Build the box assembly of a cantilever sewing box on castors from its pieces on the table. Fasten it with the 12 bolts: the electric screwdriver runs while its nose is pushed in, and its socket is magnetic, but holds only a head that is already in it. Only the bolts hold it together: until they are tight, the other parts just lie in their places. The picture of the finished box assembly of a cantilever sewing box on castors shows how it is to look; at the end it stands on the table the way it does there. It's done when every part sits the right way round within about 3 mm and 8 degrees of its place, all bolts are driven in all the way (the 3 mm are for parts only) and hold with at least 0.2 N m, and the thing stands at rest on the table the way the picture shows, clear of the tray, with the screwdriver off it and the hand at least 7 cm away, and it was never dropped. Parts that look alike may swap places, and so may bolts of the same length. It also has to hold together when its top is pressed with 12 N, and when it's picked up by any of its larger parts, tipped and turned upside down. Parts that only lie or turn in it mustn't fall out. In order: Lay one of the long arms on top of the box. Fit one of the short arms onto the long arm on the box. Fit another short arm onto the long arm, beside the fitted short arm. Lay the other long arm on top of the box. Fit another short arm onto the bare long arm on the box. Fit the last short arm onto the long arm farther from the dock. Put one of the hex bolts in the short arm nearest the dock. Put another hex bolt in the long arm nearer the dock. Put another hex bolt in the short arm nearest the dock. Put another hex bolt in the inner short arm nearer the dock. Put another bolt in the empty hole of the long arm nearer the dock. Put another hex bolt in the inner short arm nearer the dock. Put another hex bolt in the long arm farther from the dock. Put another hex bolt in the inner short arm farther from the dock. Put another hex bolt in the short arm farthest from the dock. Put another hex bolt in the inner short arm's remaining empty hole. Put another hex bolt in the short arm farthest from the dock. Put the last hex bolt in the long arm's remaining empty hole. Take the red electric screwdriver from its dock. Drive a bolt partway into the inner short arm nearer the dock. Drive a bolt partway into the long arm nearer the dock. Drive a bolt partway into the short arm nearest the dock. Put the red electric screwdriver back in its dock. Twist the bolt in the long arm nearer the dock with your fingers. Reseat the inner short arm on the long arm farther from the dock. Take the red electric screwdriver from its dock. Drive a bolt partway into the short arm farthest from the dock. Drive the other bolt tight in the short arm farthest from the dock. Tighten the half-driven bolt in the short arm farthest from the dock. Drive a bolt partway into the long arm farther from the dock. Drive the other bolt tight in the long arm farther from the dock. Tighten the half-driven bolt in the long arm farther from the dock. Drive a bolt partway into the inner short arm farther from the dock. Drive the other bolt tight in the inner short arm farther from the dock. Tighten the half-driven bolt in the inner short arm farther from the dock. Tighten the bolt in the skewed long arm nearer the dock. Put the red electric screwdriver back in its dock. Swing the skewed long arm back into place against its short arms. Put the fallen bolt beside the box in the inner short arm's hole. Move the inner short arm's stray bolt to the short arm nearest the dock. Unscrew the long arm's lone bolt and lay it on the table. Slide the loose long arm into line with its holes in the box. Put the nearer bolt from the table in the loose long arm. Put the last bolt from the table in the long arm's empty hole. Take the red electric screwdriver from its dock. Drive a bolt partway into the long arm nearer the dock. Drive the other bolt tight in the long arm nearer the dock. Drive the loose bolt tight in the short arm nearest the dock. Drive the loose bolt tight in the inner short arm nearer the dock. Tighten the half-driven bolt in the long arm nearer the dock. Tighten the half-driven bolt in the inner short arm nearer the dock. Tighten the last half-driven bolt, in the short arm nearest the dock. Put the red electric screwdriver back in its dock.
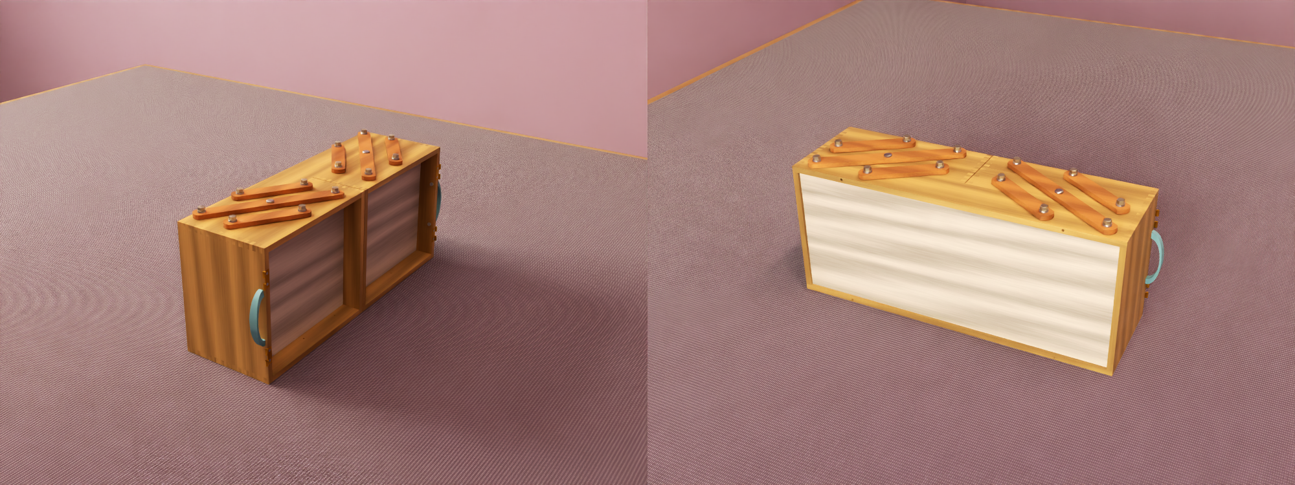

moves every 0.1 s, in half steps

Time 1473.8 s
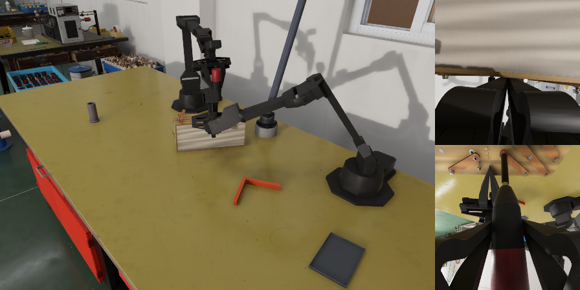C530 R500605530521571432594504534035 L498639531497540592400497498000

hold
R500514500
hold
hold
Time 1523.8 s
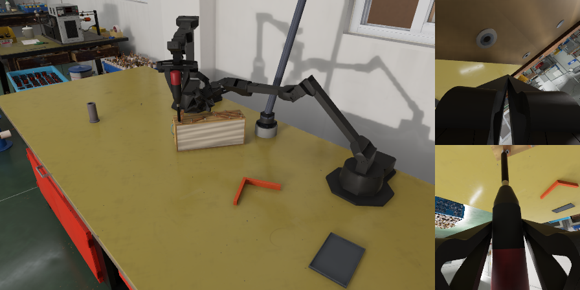C530 R464603515498570428600504501035 L467633551413550501461433437000

hold
hold
hold
hold
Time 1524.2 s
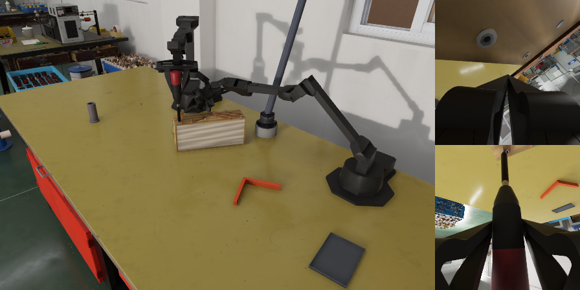C530 R464603515498570428600504501035 L467633551413550501461433437000

hold
hold
hold
hold
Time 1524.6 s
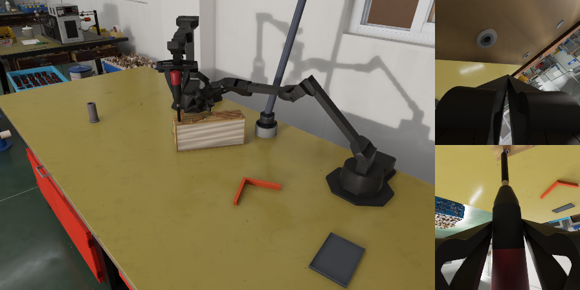C530 R464603515498570428600504501035 L467633551413550501461433437000

hold
hold
hold
hold
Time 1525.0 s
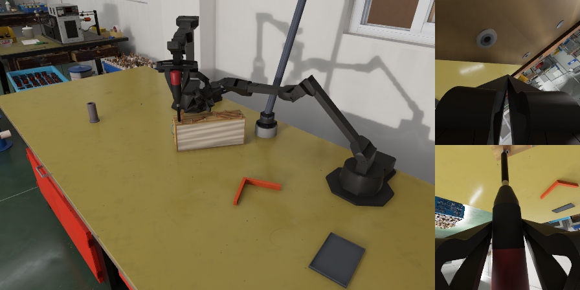C530 R464603515498570428600504501035 L467633551413550501461433437000

hold
hold
hold
hold
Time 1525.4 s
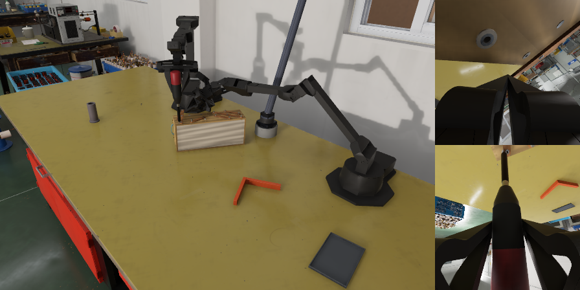C530 R464603515498570428600504501035 L467633551413550501461433437000

hold
hold
hold
hold
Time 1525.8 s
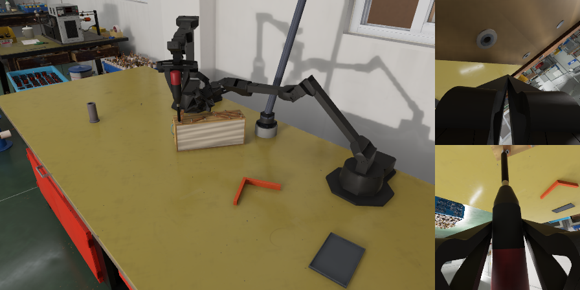C530 R464603515498570428600504501035 L467633551413550501461433437000

hold
hold
hold
hold
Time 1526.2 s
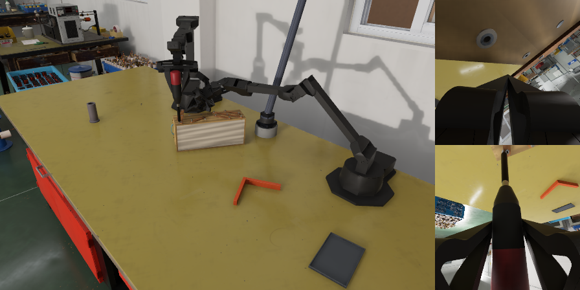C530 R464603515498570428600504501035 L467632552413550501461433437000

hold
hold
hold
hold
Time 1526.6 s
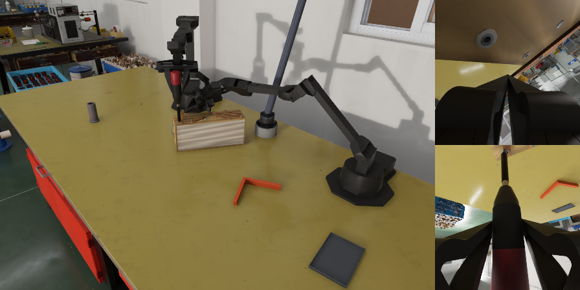C530 R464603515498570428600504501035 L467633552413550501461433437000

hold
hold
hold
hold
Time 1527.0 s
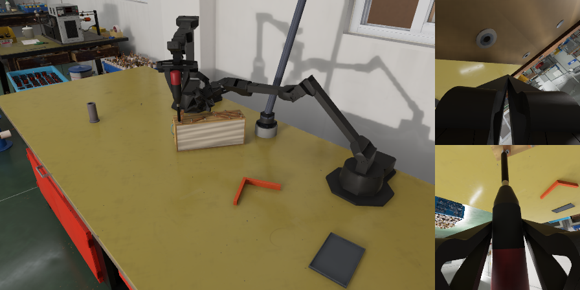C530 R464603515498570428600504501035 L467632552413550501461433437000

L496466494
L500454500504500506500
L505444504505502509500
L510436507
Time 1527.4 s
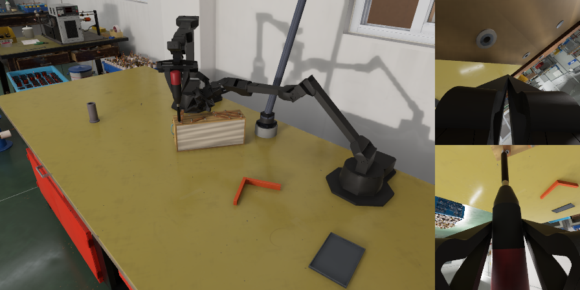C530 R464603515498570428600504501035 L467633551413550501461433438000

L516428507507502510500
L520420509508502508500
L524412511508504506500
L532412512513506501500
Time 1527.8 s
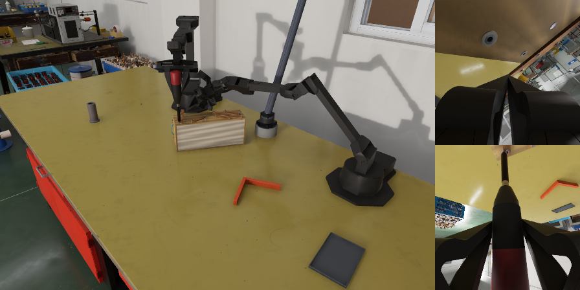C530 R464603515498570428600504501035 L469631552414550501460433437000

L542416510517510492500
L556418507522516481500
L566420503526524472500
L578428487527536464500
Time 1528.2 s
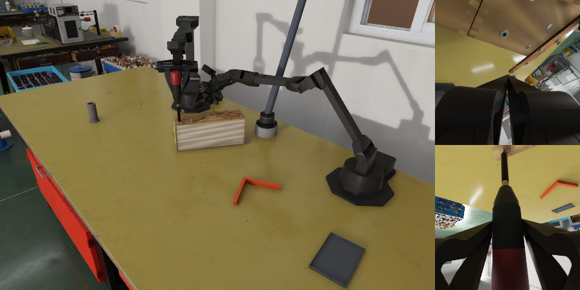C530 R464603515498570428600504501035 L477627554421560511447442438000

L584436465528544462500
L582442440528552462500
L576448427528558467500
L565460424534564473500
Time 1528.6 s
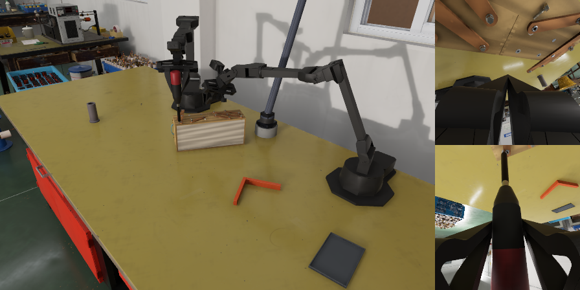C530 R464603515498570428600504501035 L491625547445575537419462455000

L552472427541564477500
L537484437553558480500
L523492449561550481500
L510502463566538484500
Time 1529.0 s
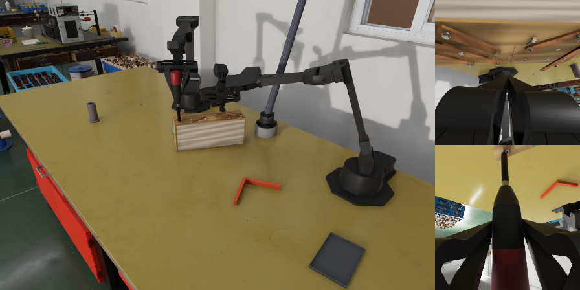C530 R464603515498570428600504501035 L498626536473569567404481482000

L500522471563528482500
L495526478557518486500
L490526483545510492500
L492524488531506494500
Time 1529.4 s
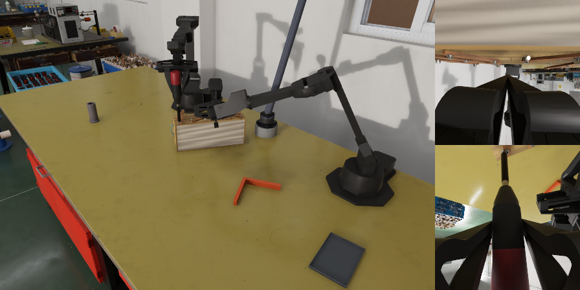C530 R464603515498570428600504501035 L498632532489547587401493491000

L494524493519502497500
L497520497
L500516500506500501500
L500510500503500499500
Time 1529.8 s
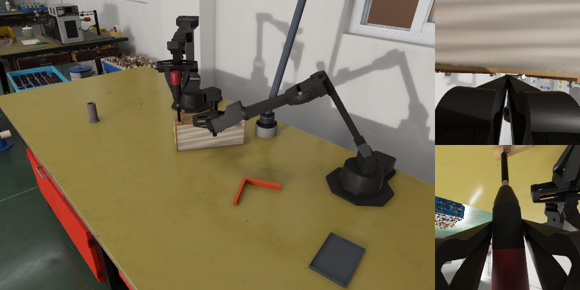C530 R464603515498570428600504501035 L497638531491541591400496492000

L498504499
L500504500
L500508500497500501500
hold
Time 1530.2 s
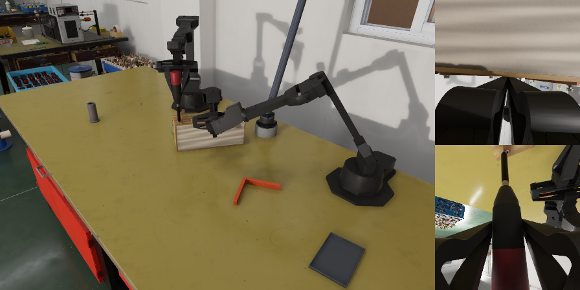C530 R464603515498570428600504501035 L497638531491540591400497492000

hold
L503508499
L503508499497502501500
hold
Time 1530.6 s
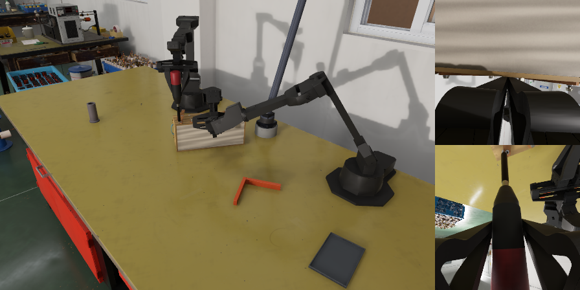C530 R464603515498570428600504501035 L497638531491540591400496492000

hold
hold
hold
hold
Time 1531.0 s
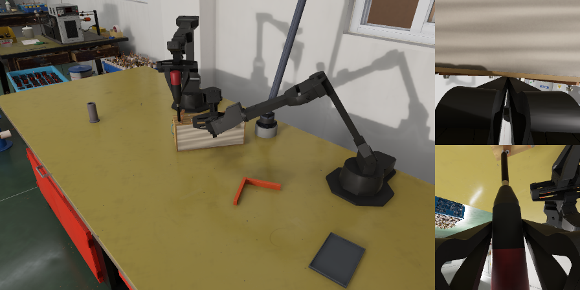C530 R464603515498570428600504501035 L497638531491540591400496492000

hold
hold
hold
hold
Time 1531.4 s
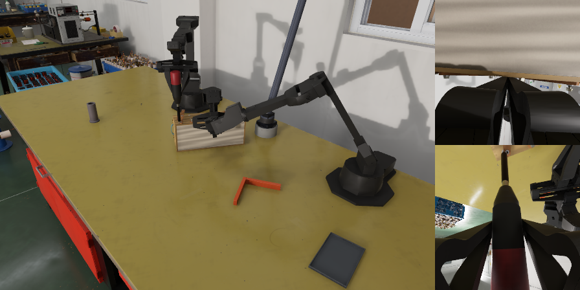C530 R464603515498570428600504501035 L497638531491540591400496492000

hold
hold
hold
hold
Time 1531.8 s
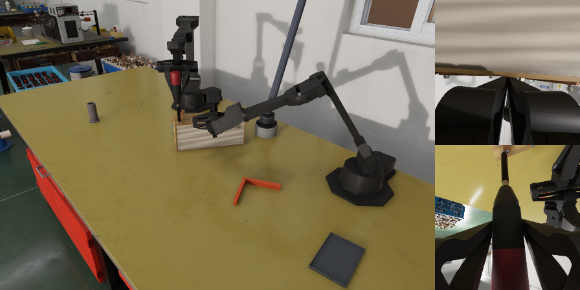C530 R464603515498570428600504501035 L497638531491540591400496492000

hold
hold
hold
hold
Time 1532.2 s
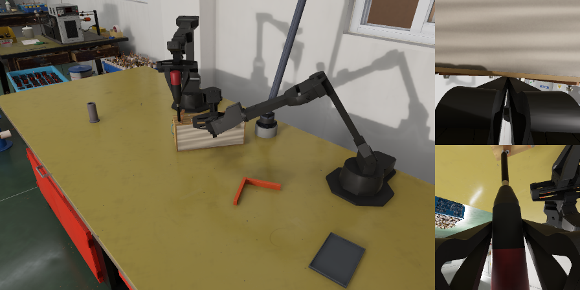C530 R464603515498570428600504501035 L497638531491540591400496492000

hold
R499470497491490500500
R500474496494482499500
R500476496495474498500
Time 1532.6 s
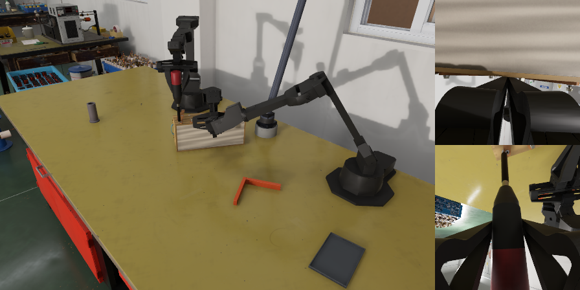C530 R464603516501570428600505506035 L497638531491540591400496492000

R498478495495474498500
R498478495496472498500
R498478495496472498500
R498478495496472498500
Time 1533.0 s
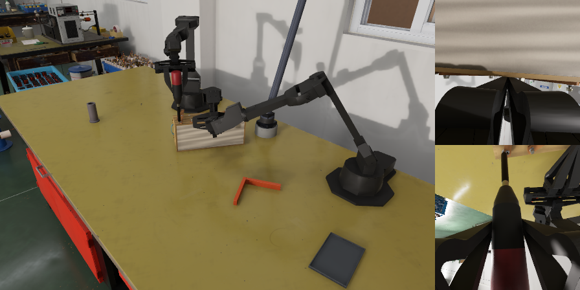C530 R465603516513570430597504523035 L497638531491540591400496492000

R497478497495472498500
R497478497495472498500
R497478497496472498500
R495478496496472498500
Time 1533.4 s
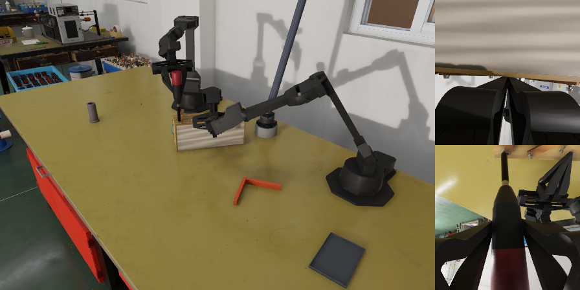C530 R466603516526571434592503539035 L497638531491540591400496492000

R495478498496472500500
R495478498
R493478497494490499500
hold
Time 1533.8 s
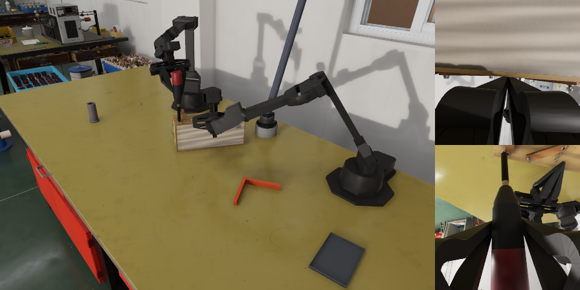C530 R467603516534571438586503550035 L497638531491540591400496492000

hold
hold
hold
hold
